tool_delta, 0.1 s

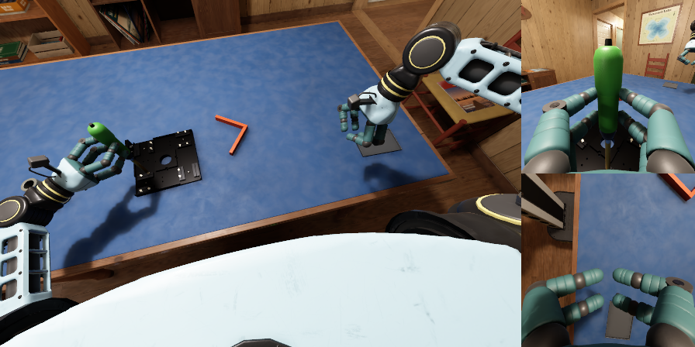R 225 418 311, -25 97 -8, -33 0 95, 9, tips 19 -13 109, 19 13 109, -19 13 109, -19 -13 109. L -370 426 285, 62 0 78, 78 0 -62, 22, tips 19 19 130, 19 -19 130, -19 -19 131, -19 19 131. Base. Camera 1369, 0 90 44, 100 0 0

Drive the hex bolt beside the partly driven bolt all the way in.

R500500500500500500499t500500500i500499500m500500500r500500500 L495501500500500500485t500475489i499541471m499542471r499459474 B500500500
